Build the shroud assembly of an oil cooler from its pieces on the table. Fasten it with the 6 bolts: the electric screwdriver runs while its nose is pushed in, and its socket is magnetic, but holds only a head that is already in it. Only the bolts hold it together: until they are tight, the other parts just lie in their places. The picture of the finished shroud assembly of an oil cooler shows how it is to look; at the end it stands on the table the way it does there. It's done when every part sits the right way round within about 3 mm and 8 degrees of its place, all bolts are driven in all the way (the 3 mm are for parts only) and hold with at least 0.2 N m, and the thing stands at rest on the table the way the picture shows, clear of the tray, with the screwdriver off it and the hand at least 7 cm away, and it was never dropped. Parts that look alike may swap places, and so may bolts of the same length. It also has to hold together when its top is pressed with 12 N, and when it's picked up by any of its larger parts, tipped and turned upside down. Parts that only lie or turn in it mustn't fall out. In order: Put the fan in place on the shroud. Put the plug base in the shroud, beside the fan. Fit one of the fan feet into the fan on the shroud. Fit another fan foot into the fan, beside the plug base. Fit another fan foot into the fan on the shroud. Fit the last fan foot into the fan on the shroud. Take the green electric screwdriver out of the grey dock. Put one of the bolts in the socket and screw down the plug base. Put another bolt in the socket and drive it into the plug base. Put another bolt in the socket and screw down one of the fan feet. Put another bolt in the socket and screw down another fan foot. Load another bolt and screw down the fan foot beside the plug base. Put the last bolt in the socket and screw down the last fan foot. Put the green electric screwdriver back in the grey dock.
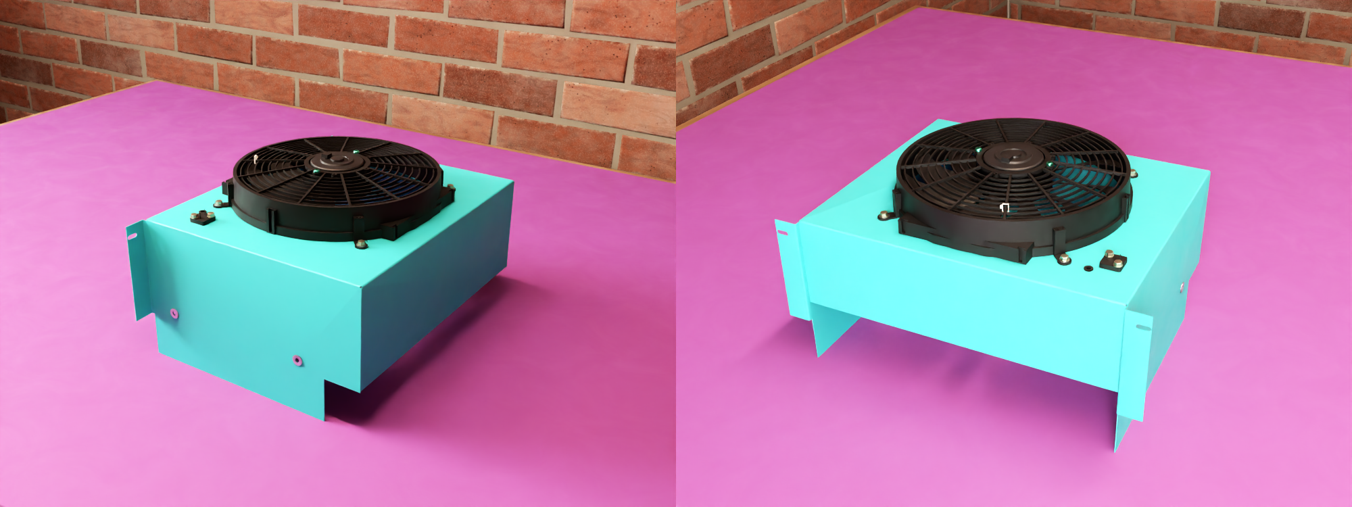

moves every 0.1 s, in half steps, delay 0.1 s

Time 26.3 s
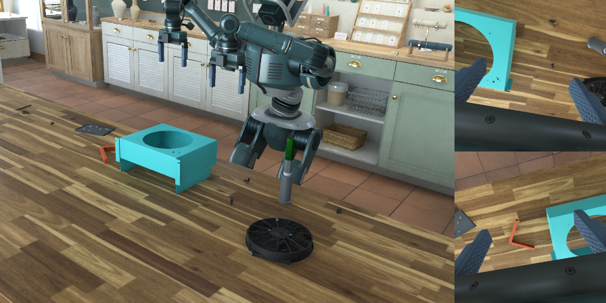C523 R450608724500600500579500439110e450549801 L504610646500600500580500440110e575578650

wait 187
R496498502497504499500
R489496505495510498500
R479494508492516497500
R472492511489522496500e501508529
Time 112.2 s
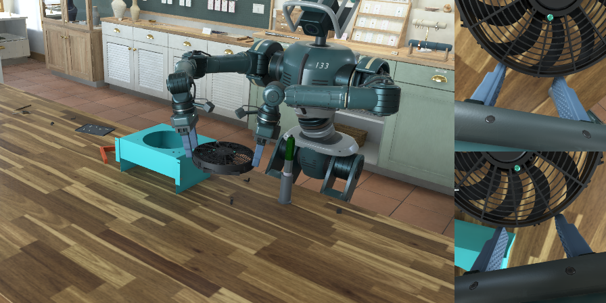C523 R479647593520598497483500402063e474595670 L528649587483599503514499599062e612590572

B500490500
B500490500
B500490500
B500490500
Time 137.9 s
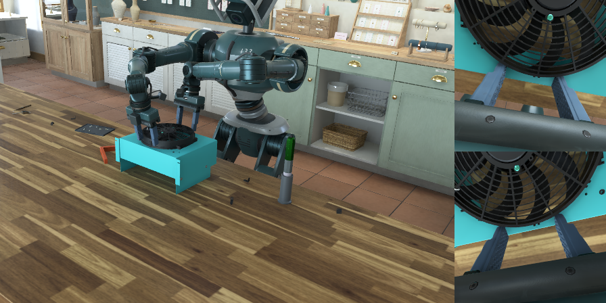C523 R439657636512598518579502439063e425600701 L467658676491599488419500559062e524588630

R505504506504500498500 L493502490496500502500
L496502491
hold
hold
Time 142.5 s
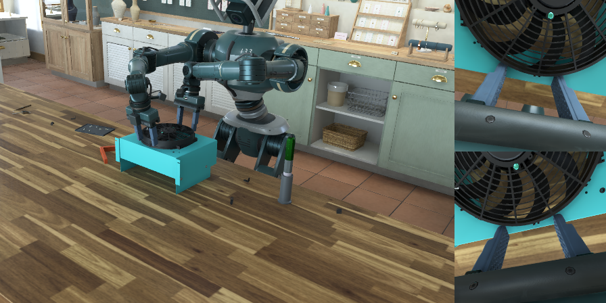C523 R438657635512598519579502439060e426600701 L468658677491599488420500559060e524588631

R488456497504508494500 L514452502485506510500
R478470515503526496500 L522466487490524507500
R469488528500542500500 L530486470496542502500
R468498535500548500500 L529496464500550500500
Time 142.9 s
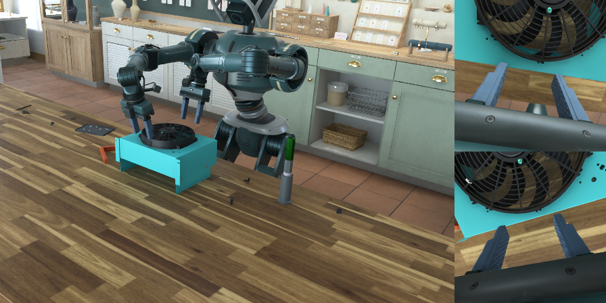C523 R435650635517597519573500432060e426598701 L472650677484597481425500566060e527582630

R473500540499550498500 L528498462500550500500e573502467
R475500541499550498500 L525500461500550500500
R476498543502550499500 L522498458500550500500
R482498545502550499500 L517500454500550500500
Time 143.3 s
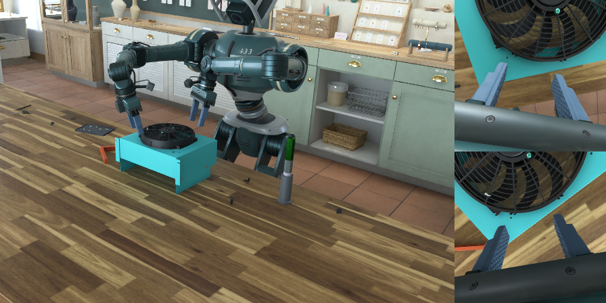C523 R428650643523597510543500410060e413598714 L477650669478597489455500589060e542583623

R487500546500550500500 L515500453500550500500
R492500548500550500500 L509502451499552498500
R497500548500550500500e467494569 L503502452499552498500
R502500550502550499500 L499500452500550500500
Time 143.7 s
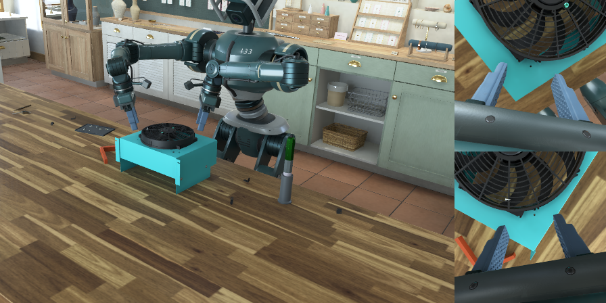C523 R424649654525597501506500400060e403599729 L481650659475597498492500600060e557587619

R504502549501548497500 L497500453500550500500
R508502543499544498500 L492502457498546501500
R511500537500540500500 L488500461498540501500
R510500529502532499500 L490500471500532500500
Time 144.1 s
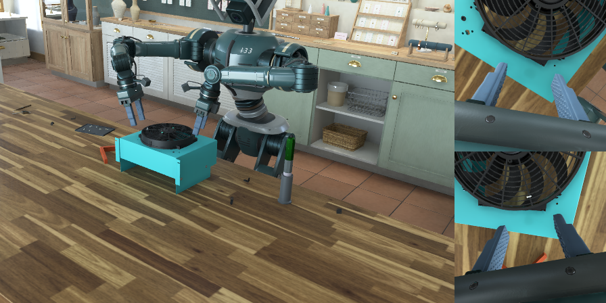C523 R425650664525597492470500405060e398598743 L480650649476597508529499596060e564590618

R505500520502520499500 L493500481500522500500
R503500510500510500500 L496502491500510500500
hold
hold
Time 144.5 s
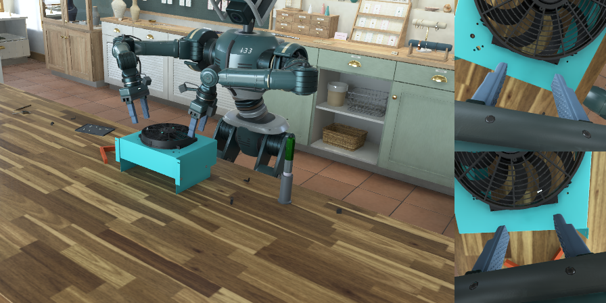C523 R426649669523597488454500411060e396598749 L478650644478597512545499589060e563591618

hold
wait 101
R502502499 L500502500
R503506496 L498506501
R505512496 L496512502
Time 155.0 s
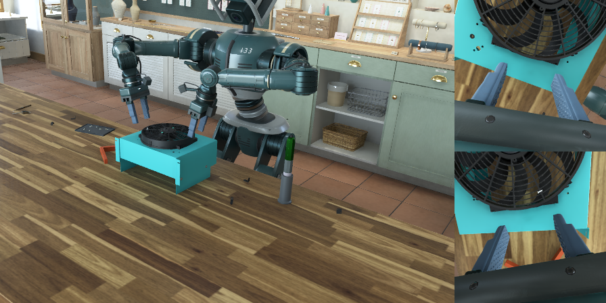C523 R427650669523597488454500411060e396598749 L478650644478597512545499590060e563591618

R505516497 L495516503
R505520497 L495520503
R505522497 L496522500
R505522496 L496522500
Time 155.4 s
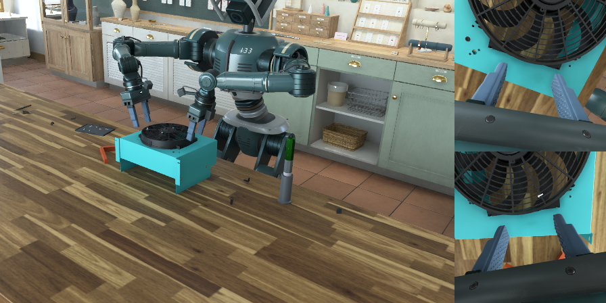C523 R428653668523597488454500411060e397599748 L477653645478597512545499589060e562593618

R505520496 L494518501
R506514495 L493512504
R507508496 L493506504
R509502496 L491502504
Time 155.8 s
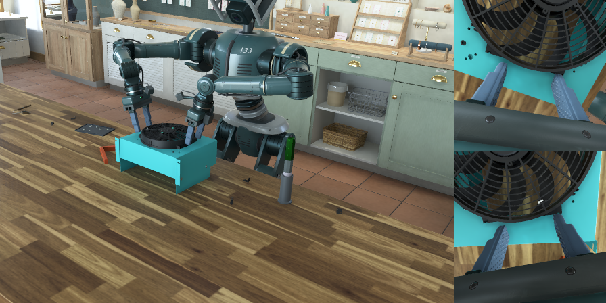C523 R429657667523597488454500411060e397601747 L476657645478597512545499590060e560595618

R511500495 L491500504
R511498495 L491500504
R514498493 L486500507
R522498489e503492488 L480498510e481492503
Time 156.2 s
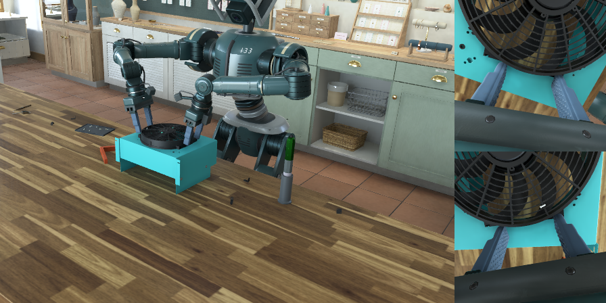C523 R430657667522597489453500412061e397601746 L475658646479597511544499590061e559595618

R531498487498498496500 L472496516
R537500484 L469496518
hold
R537500484 L469496518
